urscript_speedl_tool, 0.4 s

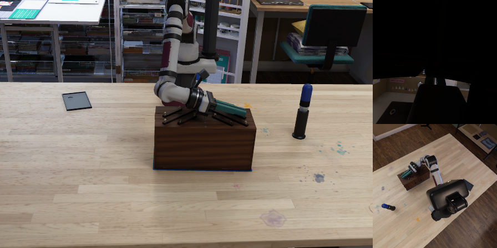R 197 631 1254, 96 28 7, -7 0 100, 6. Camera 808, 2 48 88, 100 -4 0

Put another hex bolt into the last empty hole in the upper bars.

speedl(in_tool([0.009, -0.001, 0.004, 0.00, 0.00, 0.00]), a=5)
rq_move(254)
